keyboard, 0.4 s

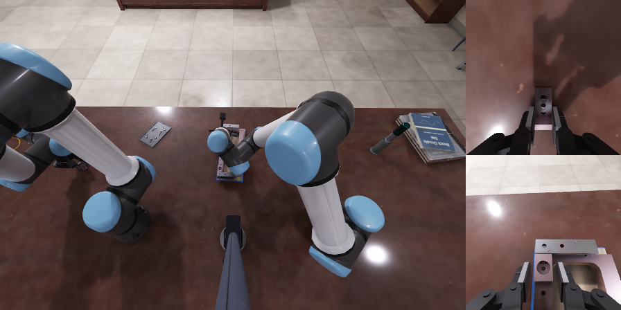R -44 796 593, 5 71 70, 100 0 -7, 33. L -726 821 426, -1 100 1, -67 0 -74, 19. Camera 847, 0 87 50, 100 0 0

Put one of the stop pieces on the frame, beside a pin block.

R> d5 r19 s10 e1 L> d18 r20 s1 e4 x19
